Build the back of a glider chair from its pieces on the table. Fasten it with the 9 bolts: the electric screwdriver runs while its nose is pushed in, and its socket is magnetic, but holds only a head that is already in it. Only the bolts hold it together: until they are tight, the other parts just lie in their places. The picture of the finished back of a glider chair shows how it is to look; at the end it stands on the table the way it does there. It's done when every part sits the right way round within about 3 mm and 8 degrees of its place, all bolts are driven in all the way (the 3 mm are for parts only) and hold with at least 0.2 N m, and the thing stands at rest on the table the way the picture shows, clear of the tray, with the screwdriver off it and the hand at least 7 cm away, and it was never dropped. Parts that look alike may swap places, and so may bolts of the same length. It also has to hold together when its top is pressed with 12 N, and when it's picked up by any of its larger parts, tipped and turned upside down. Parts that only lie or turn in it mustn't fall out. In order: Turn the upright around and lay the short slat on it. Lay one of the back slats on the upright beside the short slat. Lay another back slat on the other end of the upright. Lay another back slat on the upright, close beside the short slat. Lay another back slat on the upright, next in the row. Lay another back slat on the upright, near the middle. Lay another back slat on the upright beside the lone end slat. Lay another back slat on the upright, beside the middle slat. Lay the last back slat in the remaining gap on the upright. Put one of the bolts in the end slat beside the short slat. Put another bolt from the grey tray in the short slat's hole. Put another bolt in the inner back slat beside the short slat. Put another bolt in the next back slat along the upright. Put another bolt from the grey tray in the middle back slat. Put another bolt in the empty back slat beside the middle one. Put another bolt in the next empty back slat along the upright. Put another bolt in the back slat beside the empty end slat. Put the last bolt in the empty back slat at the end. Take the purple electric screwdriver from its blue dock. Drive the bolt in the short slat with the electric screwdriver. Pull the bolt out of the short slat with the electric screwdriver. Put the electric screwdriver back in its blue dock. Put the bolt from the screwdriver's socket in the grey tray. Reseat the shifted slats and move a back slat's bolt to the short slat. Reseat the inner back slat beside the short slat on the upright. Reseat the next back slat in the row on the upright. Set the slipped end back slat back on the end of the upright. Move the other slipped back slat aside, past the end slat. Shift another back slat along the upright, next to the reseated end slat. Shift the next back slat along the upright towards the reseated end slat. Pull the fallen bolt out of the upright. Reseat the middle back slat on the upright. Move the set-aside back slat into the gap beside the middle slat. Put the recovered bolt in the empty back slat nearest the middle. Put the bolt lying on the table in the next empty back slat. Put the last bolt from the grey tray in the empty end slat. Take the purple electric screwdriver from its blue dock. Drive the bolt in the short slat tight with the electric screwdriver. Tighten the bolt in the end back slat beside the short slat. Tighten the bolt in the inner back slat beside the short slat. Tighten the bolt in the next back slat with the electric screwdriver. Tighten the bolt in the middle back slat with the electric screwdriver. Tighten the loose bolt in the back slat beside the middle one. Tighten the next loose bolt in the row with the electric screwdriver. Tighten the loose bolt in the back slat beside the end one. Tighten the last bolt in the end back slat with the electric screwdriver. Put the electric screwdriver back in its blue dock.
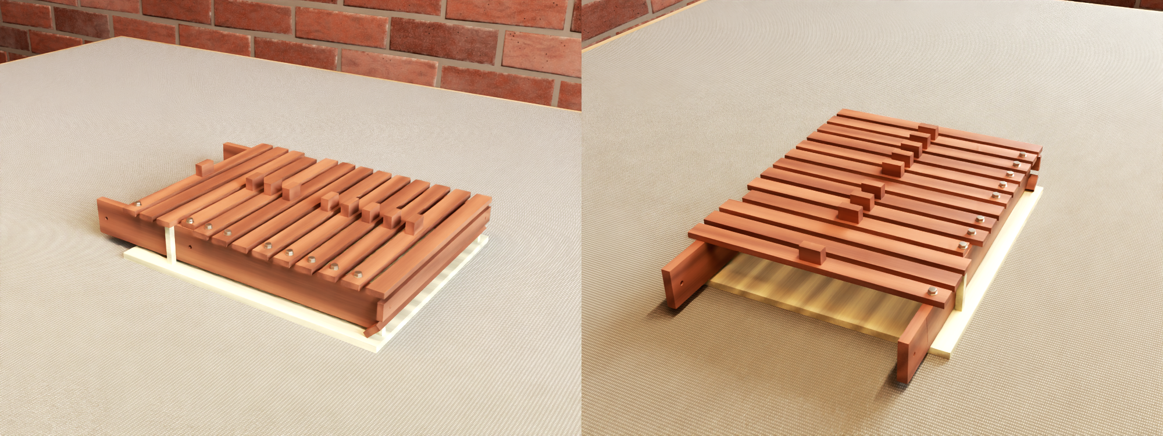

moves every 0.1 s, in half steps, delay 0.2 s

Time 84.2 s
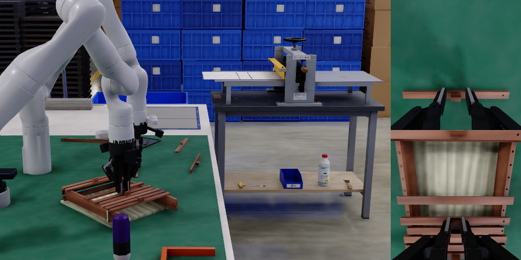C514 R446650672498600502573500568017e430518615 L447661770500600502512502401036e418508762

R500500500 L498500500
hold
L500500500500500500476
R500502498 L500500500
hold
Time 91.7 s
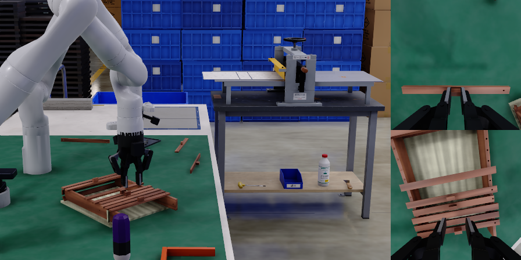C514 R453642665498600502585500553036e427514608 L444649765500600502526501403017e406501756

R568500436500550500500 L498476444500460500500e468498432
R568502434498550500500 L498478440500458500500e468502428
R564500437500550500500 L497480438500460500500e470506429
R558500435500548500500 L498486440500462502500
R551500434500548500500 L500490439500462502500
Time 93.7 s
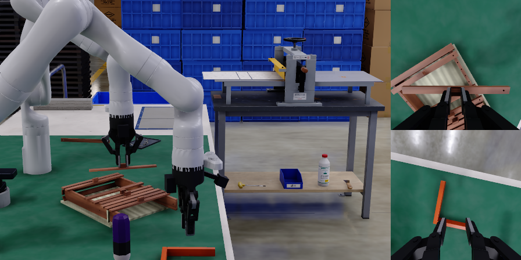C514 R494641581502600502522501402036e430518580 L443638699499600500598501521017e379513702

R513500407500552500500 L497512434498458500500
R509500404498552500500 L499514436498460500500
R503502405498552500500 L500516441500464500500
R493504408500554500500 L501518462500472500500
R485502405500554500500 L499518478498482500500
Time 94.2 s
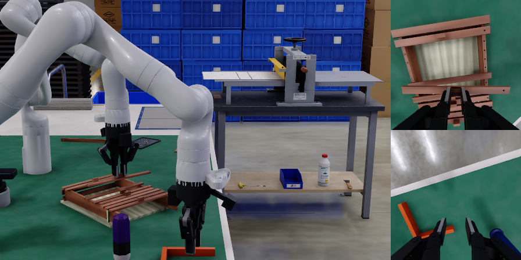C514 R497641553502600500468501405036e432522571 L443641680499600499580501560017e374522690

R479500406500552498500 L501514494498492500500
R471504409500552500500 L502508498
R464506412500554500500
R460506417500554500500
R454506418500552500500 L500500502
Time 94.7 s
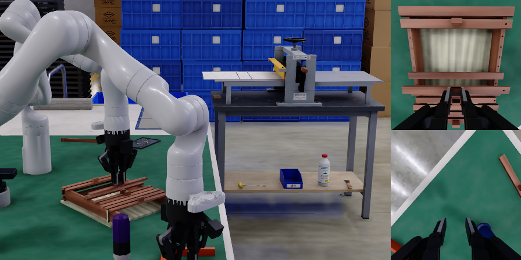C514 R492642528502600500426501433036e432526562 L443644675499600499573502568017e373527685

R451506420500552500500
R449506420500552500500
R447508421500552500500
R447510421500552500500
R454512428498550500500
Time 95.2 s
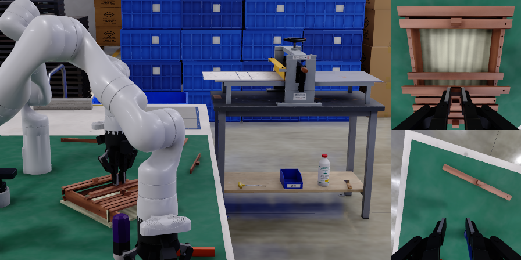C514 R479644507501600499403501476036e428528554 L443644676499600499573502568017e374527685

R462516443498540500500
R472518457500530500500
R482516474500520500500
R495514491
R502514500
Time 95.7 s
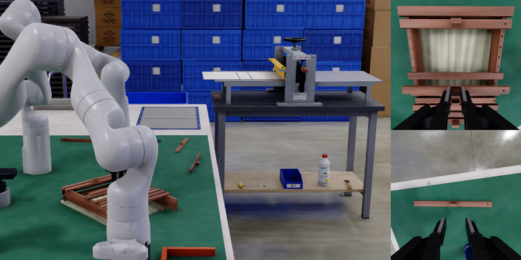C514 R469648491501600498401501514036e426532546 L443644676499600499573502568017e374527685

R500510498
R500504500
hold
hold
hold
hold
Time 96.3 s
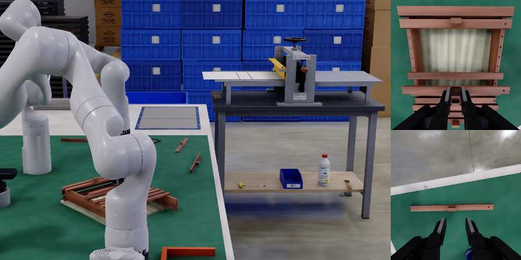C514 R469650490501600498401501516036e427534545 L443644676499600499573502568017e374527685

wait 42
R504508497 L500506500
R507520493 L500516500502500502500
R507534491500498500500 L500522502502502502500
R504540487500496500500 L502520500
R505536489 L502514500
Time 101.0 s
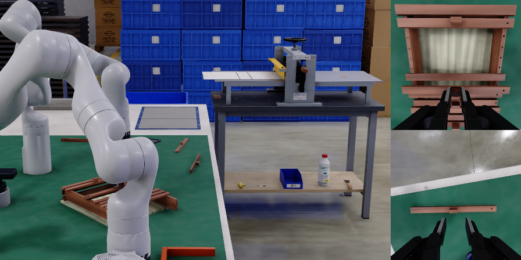C514 R470652490501600498401501516036e428535544 L443646676499600499573501568017e374528684

R503528494 L500510500
R502520500
R500510498 L498504500
R500506500 Le495508493
L496502499
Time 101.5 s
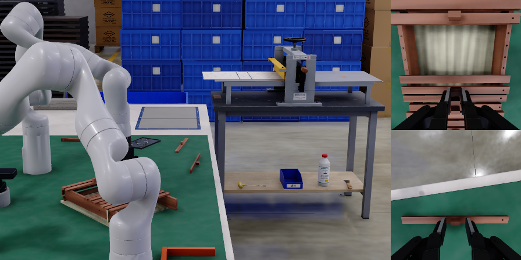C514 R470661488501600498401501514036e430541541 L443649676498600499574502568017e376530683

hold
L498502498
L498502498
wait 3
R500500500500500500476 L500502500
hold
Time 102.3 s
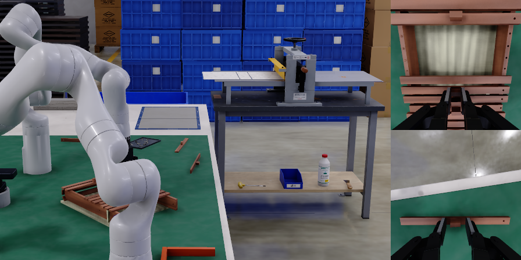C514 R470661488501600498401501514036e430541541 L443650675498600500574501568017e375531682

hold
R498500500
hold
R500500500500500500494
hold
hold
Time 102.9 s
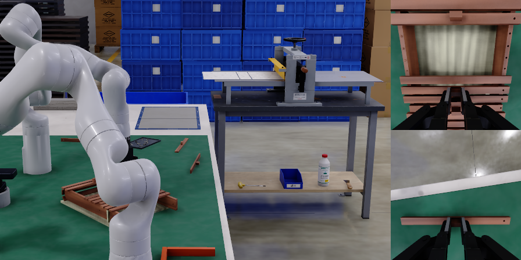C514 R470661488501600498401501514017e430541541 L443650675498600500574501568017e375531682

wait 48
L500502500
hold
L500502500500500500515
L500502500500500502511
hold
hold
R500494500 L502492500500500498505
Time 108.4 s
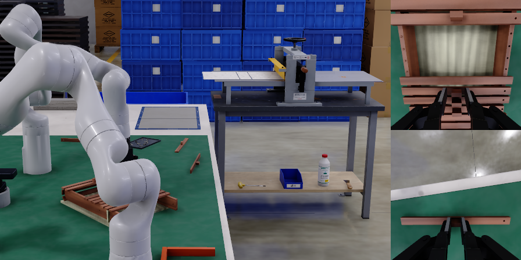C514 R470661488501600498401501514017e430541541 L442650675498600500574502568032e375531682

R500474502 L503474504
R505454507500496500500 L508460515500498500500
R513448524500486500500 L524460545500492500500
R522456545500472500500 L538470573500486500500
R533462566500460500500 L547482590500482500500
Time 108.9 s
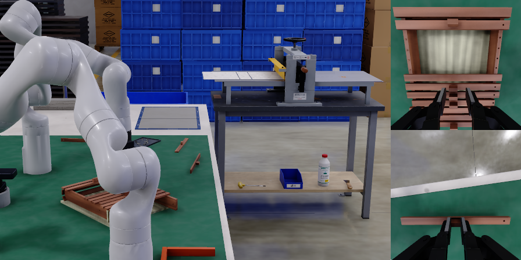C514 R471654489501600498401501511017e429538542 L444644678498600500573501569037e374528684

R541466579500452500500 L547492592498482500500
R547474590500448502500 L549498592500482500500
R547478592500446502500 L551500592500482500500
R549480592500446500500 L549502590500482500500
R549482592500446500500 L547504592500482500500e562508522
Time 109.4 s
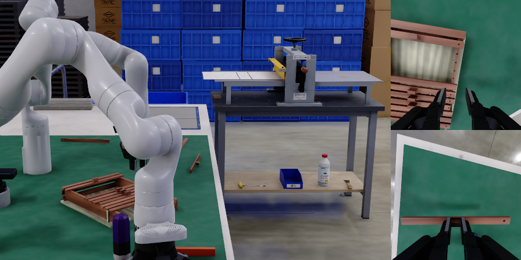C514 R481646508502600499404501471017e429530552 L456641702499600499561502579037e386524691

R545482593500448500500 L547504592500482500500
R537482594500448500500 L550502596500482500500
R529482595502448500500 L552500596500484500500
R526482597502446500500 L552502596500484500500
R514488599500446500500 L551502594500482500500
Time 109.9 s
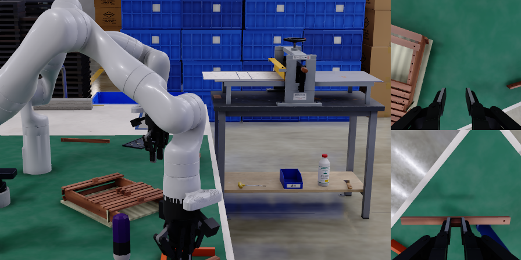C514 R491641531502600499427501432017e431525564 L468641724499600499548502588037e403525699

R506492602500448500500 L553502592500482498500
R498494603500448500500e488478530 L553504592500482498500
R492496604500446500500 L551506594502482500500
R486498605500446500500 L549508592500482500500e565532547
R482498605502448500500 L549512592500484498500
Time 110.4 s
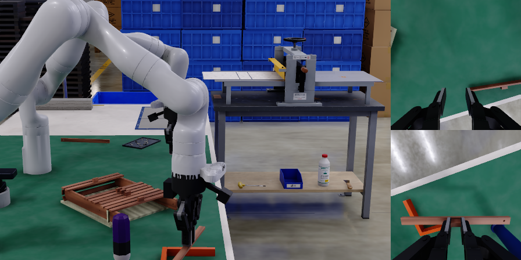C514 R494638560502600501473501404017e429519573 L484642752499600498532502595037e422530711

R482498603502448500500 L549512592500484498500
R484498601500448500500 L547512580500484500500
R484500601500446500500 L540516569500486500500
R483502599500446502500 L531522552500490498500
R483500599500448500500 L519524532500492498500
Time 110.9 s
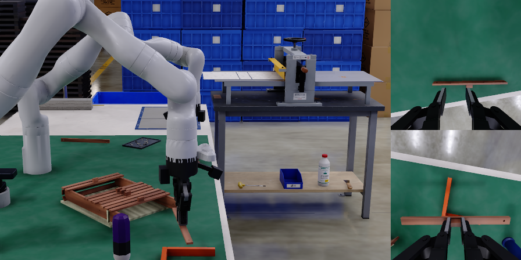C514 R491638585502600502518502402017e426514582 L495645774499600498518502598037e439539726

R482500601500448500500 L510522513
R482498601500448500500 L505514503
R478500602500448500500 L502506502
R476502602500446500500
R472502601500446500500
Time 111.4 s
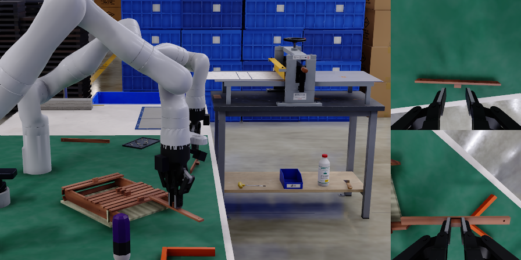C514 R486638612500600502563501422017e426513591 L500650782500600498513502599037e445544732

R465504596500448500500
R456506593502448500500
R450504590502446500500
R441502585500446500500
R432502580500448500500
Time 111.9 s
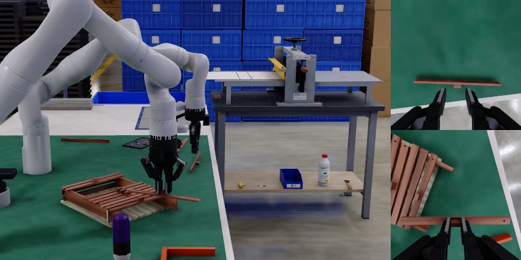C514 R476639641499600502594501467017e427513600 L500651782500600498513502599037e445544732

R430504576500448500500
R428504575500446500500
R423506573500446502500
R421506572500448500500
R423508569500448500500
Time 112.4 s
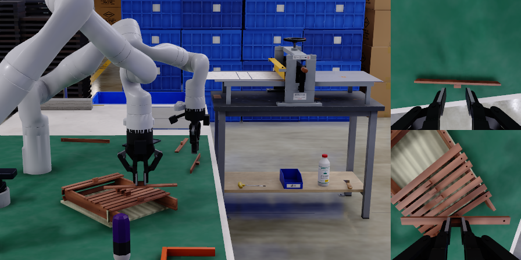C514 R458640662498600502599501517017e425512609 L500650782500600498513502599037e445544732

R428508566500450500500
R438510559500456502500
R448512548500462502500e510514527
R462512534502472500500
R478512519502482500500
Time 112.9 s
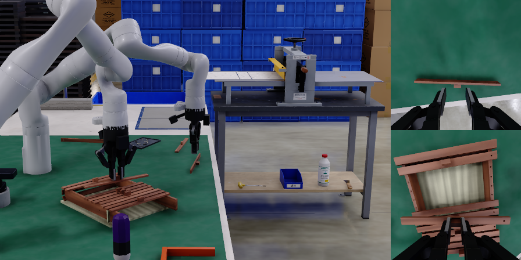C514 R439642679497600500581502558017e424513619 L500650782500600498513502599037e445544732

R489510510
R496508503500498500500
R498506500
hold
hold
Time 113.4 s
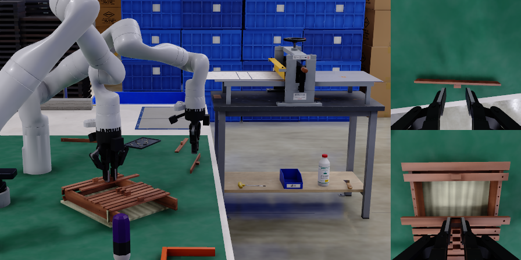C514 R435645683498600501574501567017e425515623 L500650782500600498513502599037e445544732

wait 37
R500506500500498500500 L506510501
R500516500502498500500 L516526500500502500500
R498524500 L522538501500504500500
R500520500504500499500 L522540501500506500500
R500514500 L516534502
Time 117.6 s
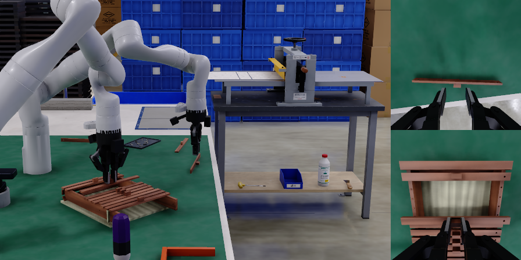C514 R435646683498600501573501568017e426516623 L502653782500600498513502599037e446546733

R502508500 L506528499
R500504500 L494514503e501508494
R500504500 L480506503
L472500502
R500502502 L470498504
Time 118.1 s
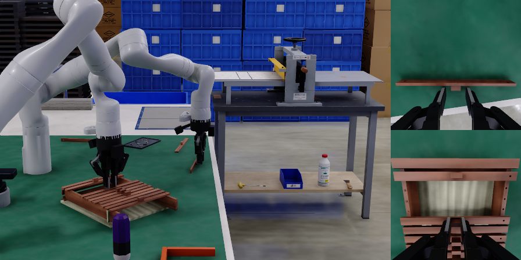C514 R435650683498600502573500568017e427517624 L505661782500600498516502599037e450552734

R502502502 L476498503
R502502502 L484498502
R502502502
L498500500
hold
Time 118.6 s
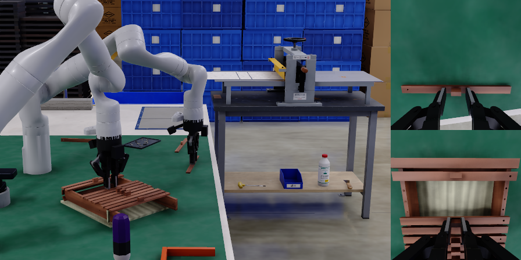C514 R435650683498600503573500568017e427517624 L498661783500600498516502599037e447548732

R500502500 L500500500500500500476
hold
L500500500
hold
hold
hold
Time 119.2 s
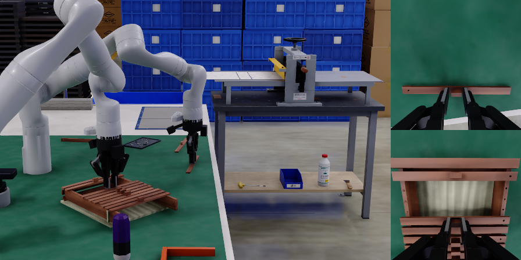C514 R435650683498600502573500568017e427517624 L498661783500600499516501599018e447548732

L500500502500500500494
hold
hold
hold
hold
hold
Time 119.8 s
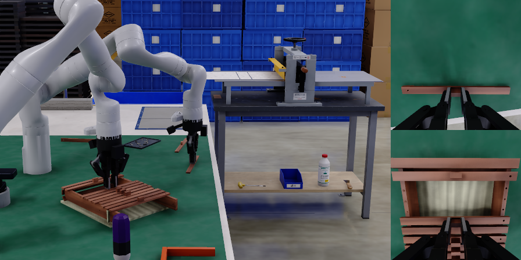C514 R435650683498600502573500568017e427517624 L498661783500600498516501599017e447548732

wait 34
R500502500500500500515
R500502500500500500511
hold
hold
R500496500 L500498500
R500482498 L498480500
R499464496 L498460498500502500500
